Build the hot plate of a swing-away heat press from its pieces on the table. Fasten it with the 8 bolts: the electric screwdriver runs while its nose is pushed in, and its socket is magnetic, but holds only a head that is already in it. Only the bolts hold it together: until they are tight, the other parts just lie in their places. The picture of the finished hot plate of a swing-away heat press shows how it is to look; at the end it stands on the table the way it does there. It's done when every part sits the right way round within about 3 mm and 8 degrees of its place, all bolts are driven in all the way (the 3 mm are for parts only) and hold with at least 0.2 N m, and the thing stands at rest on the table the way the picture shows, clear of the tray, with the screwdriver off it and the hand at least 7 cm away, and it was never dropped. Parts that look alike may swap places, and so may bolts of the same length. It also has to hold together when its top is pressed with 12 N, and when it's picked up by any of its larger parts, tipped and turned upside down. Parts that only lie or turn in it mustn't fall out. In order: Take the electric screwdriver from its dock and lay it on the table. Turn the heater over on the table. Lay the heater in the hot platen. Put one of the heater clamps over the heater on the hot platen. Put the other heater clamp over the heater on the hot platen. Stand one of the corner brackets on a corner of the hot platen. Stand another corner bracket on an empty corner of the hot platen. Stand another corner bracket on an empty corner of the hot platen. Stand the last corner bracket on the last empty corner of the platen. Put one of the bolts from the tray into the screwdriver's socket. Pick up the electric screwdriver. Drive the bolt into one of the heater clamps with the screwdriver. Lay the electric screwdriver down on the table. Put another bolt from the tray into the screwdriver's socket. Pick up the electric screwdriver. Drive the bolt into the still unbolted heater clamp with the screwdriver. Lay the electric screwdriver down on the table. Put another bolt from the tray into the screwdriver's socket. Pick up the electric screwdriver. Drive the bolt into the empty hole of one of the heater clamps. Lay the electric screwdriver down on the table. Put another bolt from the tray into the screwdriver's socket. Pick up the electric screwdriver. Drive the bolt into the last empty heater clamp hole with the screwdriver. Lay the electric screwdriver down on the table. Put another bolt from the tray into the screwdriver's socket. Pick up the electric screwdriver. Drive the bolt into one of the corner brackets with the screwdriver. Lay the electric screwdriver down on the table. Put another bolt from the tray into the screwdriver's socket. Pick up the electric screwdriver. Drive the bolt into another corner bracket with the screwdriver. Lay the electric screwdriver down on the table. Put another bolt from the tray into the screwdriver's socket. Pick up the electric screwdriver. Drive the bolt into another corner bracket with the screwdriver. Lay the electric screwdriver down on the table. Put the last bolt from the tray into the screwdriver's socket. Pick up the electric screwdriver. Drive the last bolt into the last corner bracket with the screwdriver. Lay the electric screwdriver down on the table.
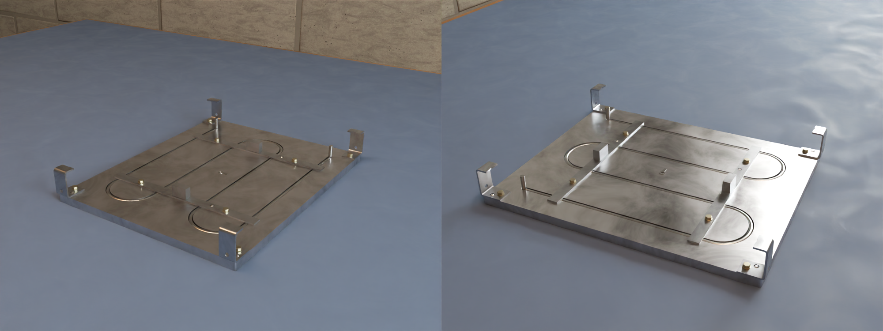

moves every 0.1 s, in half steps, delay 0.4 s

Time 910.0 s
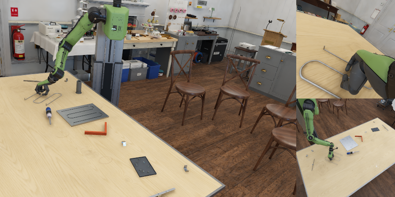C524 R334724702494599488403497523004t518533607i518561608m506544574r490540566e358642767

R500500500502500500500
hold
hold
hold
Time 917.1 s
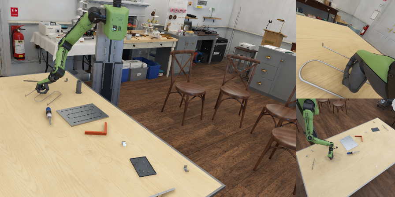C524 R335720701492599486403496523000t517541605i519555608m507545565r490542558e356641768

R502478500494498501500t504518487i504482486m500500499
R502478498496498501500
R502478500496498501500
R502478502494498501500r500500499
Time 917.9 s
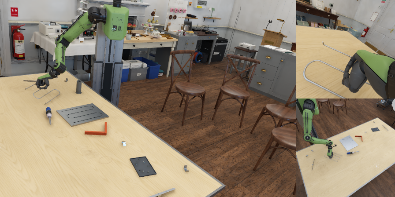C524 R335711701489597478402494521000t518541605i519555608m507545563r490543556e350636772

R502478498494498501500
R500478500494498501500
R500480500494498501500
R500486500
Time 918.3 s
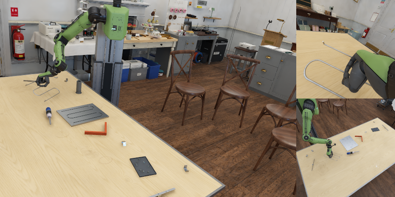C524 R334707701488596474402493520000t518541605i519555607m507545563r490543555e347632773

hold
hold
hold
hold
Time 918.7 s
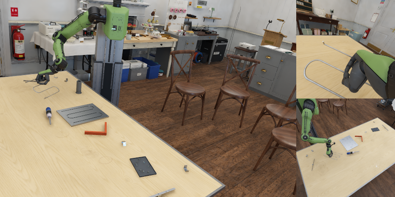C524 R334702701487594469402493519000t518541606i519555607m507545563r490543555e344629774

hold
hold
hold
hold
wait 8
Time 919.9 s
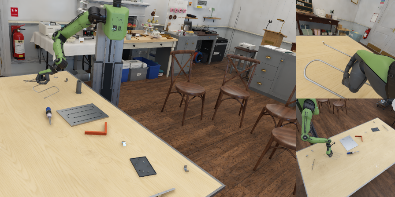C524 R334702701487594469402492519000t518541606i519555607m507545563r490543555e343628774

hold
hold
hold
hold
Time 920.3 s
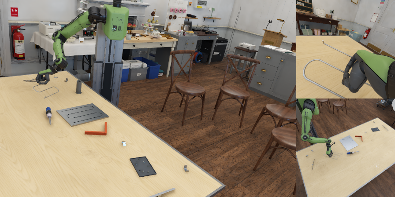C524 R334702701487594469402492519000t518541606i519554607m507545563r490543555e343628774

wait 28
R502490500
R502474500
R500458500e500460500
R500450502e500454500
R500452502e500454500
R500462500
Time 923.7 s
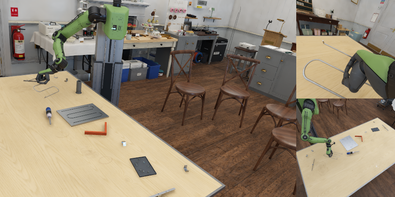C524 R334701701487594469402493519000t518541606i519554607m507545563r490543555e344627774

R500480500
R502494500
hold
hold
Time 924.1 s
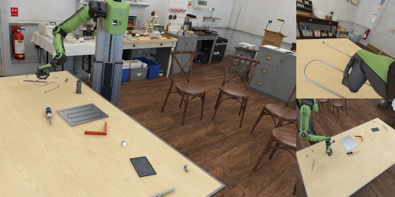C524 R334691701487594469402493519000t518541606i519554607m507545563r490543555e344618774

hold
hold
hold
R500500500500502500500
R499502496500508502500
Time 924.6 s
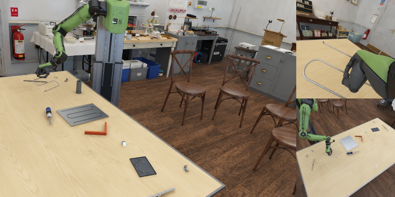C524 R334690701487594469402493519000t518541606i519554607m507545563r490543555e344615774

R495504493500516502500
R493504491500520502500
R493504491500520502500
R495504491500520502500
R495504493500520502500
R495504493502520502500
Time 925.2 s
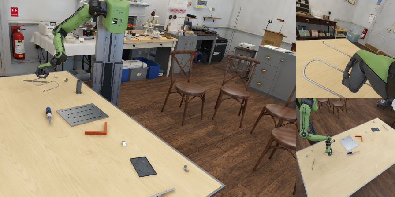C524 R334690700485594470403492525000t518541606i519554607m507545563r490543555e345618773

R495506491502520502500
R497504491502522502500
R497504491502522502500
R497504491502520500500
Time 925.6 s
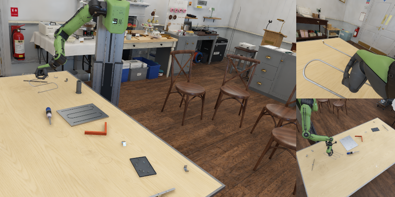C524 R332691698479594473408491539000t518541606i519554607m507545563r490543555e349622769

R498502489502520500500
R499502492504520501500
R501502492504520501500
R503502494504520501500i504483487
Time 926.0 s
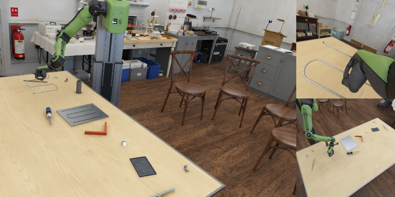C524 R331693697474594478415490552000t518541606i519554607m507545563r490543555e354626763

R503500492502520500500
R505500493502520500500
R505500493504520501500
R507500493504520501500
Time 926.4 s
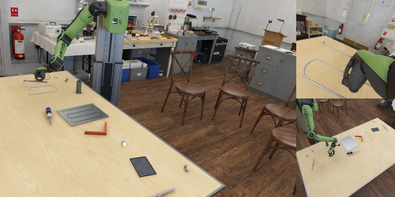C524 R330693695471594484424488564000t518541606i519554607m507545563r490543555e358628756

R507498493504520501500
R508498491504520501500
R508500491504520499500
R510500491504520499500
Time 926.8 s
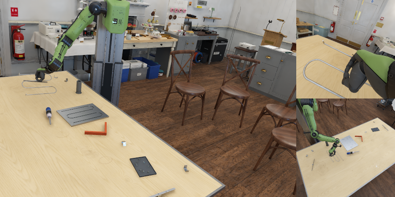C524 R331694694469595490434486574000t518541606i519554607m507545563r490543555e363629750

R511498494504520499500
R511498494504520499500
R513498494504520499500
R517496493504520499500
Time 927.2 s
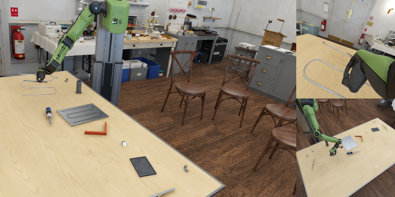C524 R332694692469595498445484582000t518541606i519554607m507545563r490543555e367629742

R520496491504520499500
R522496492504520499500
R522496492504520499500
R524496492504520499500
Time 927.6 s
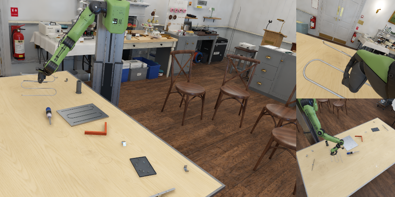C524 R334694691470595505458482589000t518541606i519554607m507545563r490543555e371627734

R528494493504520499500
R534494494504520499500
R538492492504520499500
R544490491506520499500
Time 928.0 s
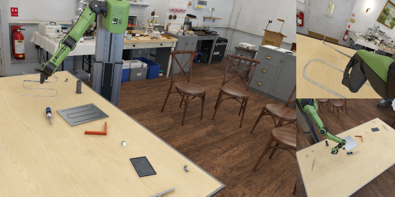C524 R338693690472595513471479593000t518541606i519554607m507545563r490543555e376624725

R550488494507520497500
R555488497509516497500
R557488500509514495500
R560490504511510496500
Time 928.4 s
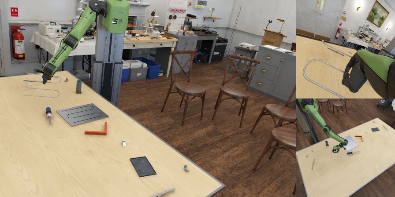C524 R345692689475595520485476596000t518541606i519554607m507545563r490543555e381620716

R560490506511508496500
R559494512513506494500
R554494515513504494500
R544496516513502496500
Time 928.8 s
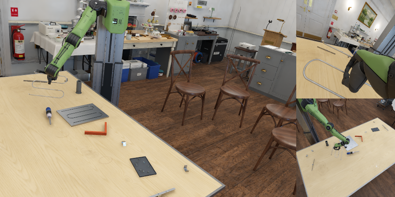C524 R356690688480594528496471596000t518541606i519554607m507545563r490543555e387613708

R532496512511500498500
R519498507
hold
hold
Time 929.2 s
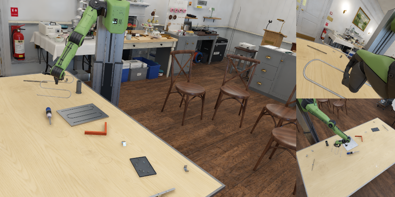C524 R368689690485592537499463593000t518541606i519554607m507545563r490543555e394609703

hold
hold
hold
B500500503
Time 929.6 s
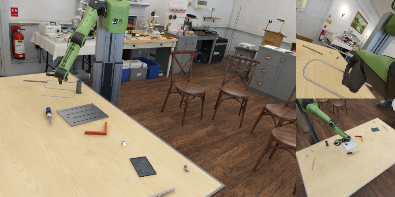C524 R373688692486590541498459591000t518541606i519554607m507545563r490543555e396609702

R509500495 B500500515
R528502489498496498500 B500500533
R552502479497494495500t504519487 B500500550
R565502479495492495500 B500500561
R557502485494494497500 B500500564
R536500494496496497500 B500500561
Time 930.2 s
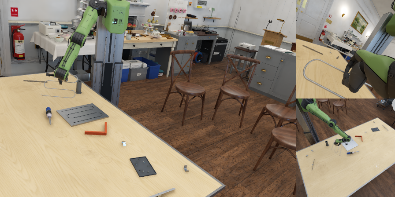C524 R375688691485590541497459591000t518541606i519554607m507545563r490543555e398609701

R504498499 B500500549
R475498504500502502500 B500500532
R446498505501506504500 B502500513
R434496505503506505500 B511500502
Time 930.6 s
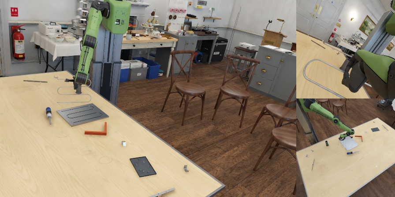C524 R405689678480592535477461589000t518541606i519554607m507545563r490543555e421610696

R442496504505506505500 B526500498
R468500499 B541500499
R491502494502504502500 B549500499
B547500500
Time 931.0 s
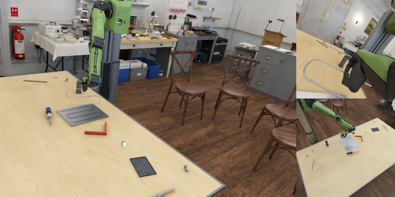C524 R415689675476591533469461587000t518541606i519554607m507545563r490543555e430610693

B536500500
B520500500
hold
hold
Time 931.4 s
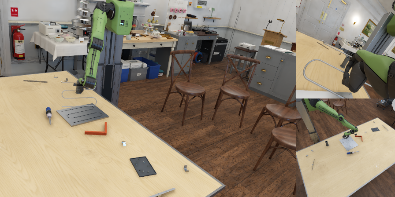C524 R413688664476590535473459587000t518541606i519554607m507545563r490543555e433609680

hold
hold
R503502494
hold
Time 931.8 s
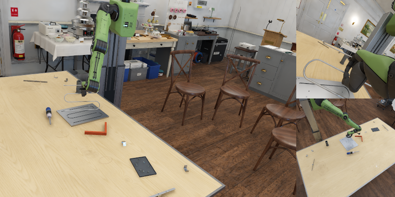C524 R419688655475590536474458587000t518541606i519554607m507545563r490543555e439609671

hold
hold
hold
hold
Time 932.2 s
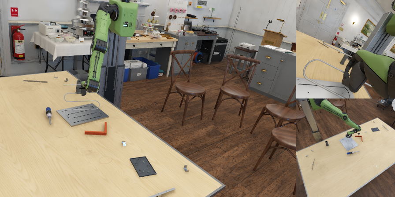C524 R419688656475590535474459587000t518541606i519554607m507545563r490543555e439609672

hold
hold
R500498502
hold
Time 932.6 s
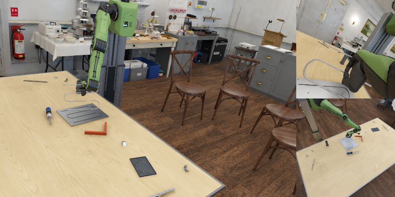C524 R419688656476590535474459587000t518541606i519554607m507545563r490543555e439609672

hold
hold
hold
hold
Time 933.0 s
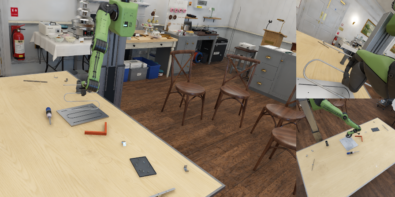C524 R419688656476590535474459587000t518541606i519554607m507545563r490543555e439609672

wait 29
Rt504519486
hold
hold
hold
hold
hold
hold
hold
hold
hold
hold
hold
R500502498498498500500
R499508496496496499500
R497516495494494499500
R495524493492492499500
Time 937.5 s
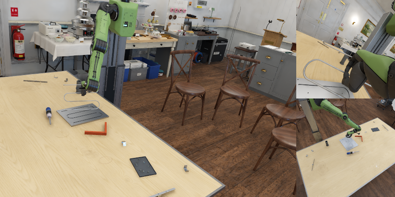C524 R419688656476590536474459587000t518541606i519554607m507545563r490543555e439608672

R495528493488490498500
R495530493489488496500
R495532495489486496500
R494532497489486496500
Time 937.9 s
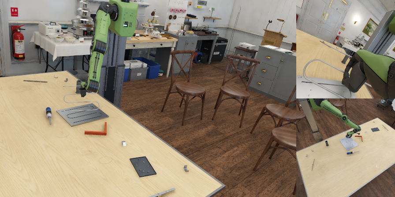C524 R418691655475591532471461587000t518541606i519554607m507545563r490543555e438611673

R494530501489486496500
R496528501489486496500
R497528504489486496500
R499526506489486494500
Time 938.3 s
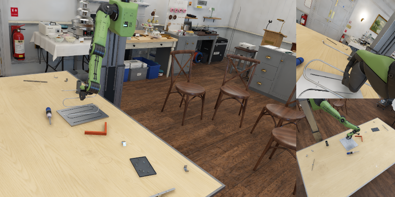C524 R417697654474594523463469587000t518541606i519554607m507545563r490543555e435619680

R501524508491486494500
R500522510491486494500
R502522513491486494500
R502520514491486492500
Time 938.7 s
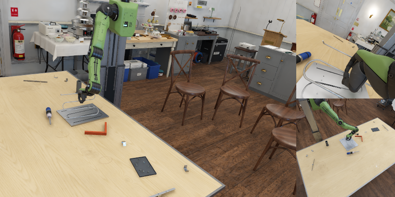C524 R416703654476596512453477585000t518541606i519554607m507545563r490543555e431627688

R504520513491486492500
R506520511491486492500
R510520510491488490500
R516520503491488490500
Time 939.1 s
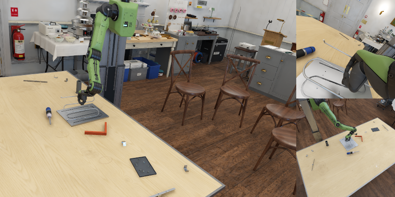C524 R416708656479598504444485581000t518541606i519554607m507545563r490543555e427633696

R516524499493490491500
R511528498497494493500
R504532499499498496500
R498530500501500496500
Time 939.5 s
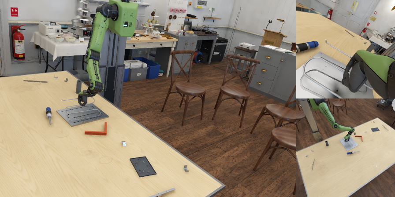C524 R418712658485599496436493576000t518541606i519555607m507545563r490543555e423637704

R495524503
R498518502502502498500
R498512500
R500506500502502500500
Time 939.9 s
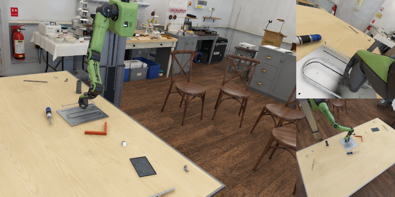C524 R420718657490599493433498574000t518542606i519555608m507545563r490543555e424637704

hold
hold
hold
hold
